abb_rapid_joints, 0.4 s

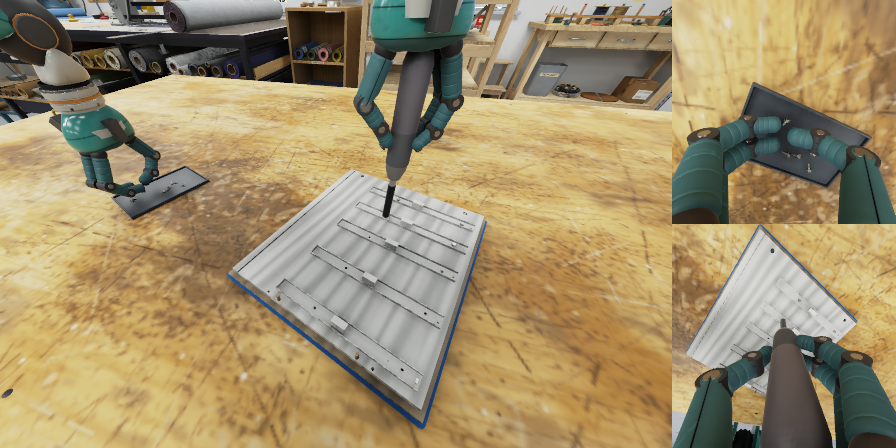R joints 97 27 -82 81 -89 84 -39, 472 14 156, 0 -4 -100, 38 -92 4, 21, tips 0 -18 143, 12 20 145, -12 19 146. L joints 60 79 -79 82 -87 59 16, 437 483 15, 0 1 -100, 100 0 0, 6, tips 0 12 129, 12 -11 131, -12 -11 131. Torso joints 480. Base. Head 15 45. Camera 186 21 276, 68 18 -71, 26 -97 0
T_ROB_R: MoveAbsJ [97.0,27.2,-81.7,80.6,-89.0,83.5,-39.4], vmax, fine, tool0;
T_ROB_R: g_MoveTo 20.6;
T_ROB_R: Set_thumb [0.0,-18.3,143.3];
T_ROB_R: Set_index [11.5,20.3,145.3];
T_ROB_R: Set_middle [-11.5,18.5,145.5];
T_ROB_L: MoveAbsJ [60.4,79.3,-78.7,82.3,-87.4,59.5,16.3], vmax, fine, tool0;
T_ROB_L: g_MoveTo 6.2;
T_ROB_L: Set_thumb [0.0,12.2,129.2];
T_ROB_L: Set_index [11.5,-11.1,130.6];
T_ROB_L: Set_middle [-11.5,-11.1,130.6];
Set_torso [479.5];
Set_base [0.0,0.0,0.0];
Set_head [15.1,45.0];

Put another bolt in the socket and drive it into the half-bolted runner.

T_ROB_R: MoveAbsJ [96.6,27.0,-81.9,80.3,-89.2,83.1,-39.6], vmax, fine, tool0;
T_ROB_R: g_MoveTo 5.5;
T_ROB_R: Set_thumb [0.0,4.2,132.5];
T_ROB_R: Set_index [11.5,-1.8,135.5];
T_ROB_R: Set_middle [-11.5,2.6,139.5];
T_ROB_L: MoveAbsJ [60.4,79.3,-78.7,82.2,-87.4,59.5,16.3], vmax, fine, tool0;
T_ROB_L: g_MoveTo 6.1;
T_ROB_L: Set_thumb [0.0,12.4,129.2];
T_ROB_L: Set_index [11.5,-11.2,130.5];
T_ROB_L: Set_middle [-11.5,-10.5,130.4];
Set_base [0.0,0.1,0.0];
Set_head [14.9,45.0];
